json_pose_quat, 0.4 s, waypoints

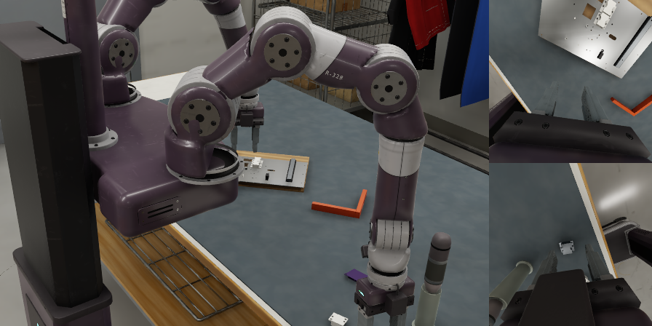R 296 -416 69, -2 -8 -100, -97 26 0, 57. L 465 246 152, 0 -1 -100, 86 -51 0, 46. Base. Camera -416 -932 845, 54 71 -45, 81 -59 2
{"right": {"position": [0.296, -0.416, 0.069], "rotation": [0.031, 0.607, -0.794, 0.024], "gripper": 0.057}, "left": {"position": [0.465, 0.246, 0.152], "rotation": [0.002, 0.868, 0.497, -0.003], "gripper": 0.046}, "base": [0.000, 0.000, 0.000]}

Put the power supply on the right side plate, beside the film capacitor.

{"right": {"position": [0.291, -0.421, 0.049], "rotation": [0.002, 0.608, -0.794, 0.001]}, "left": {"position": [0.466, 0.246, 0.152]}}
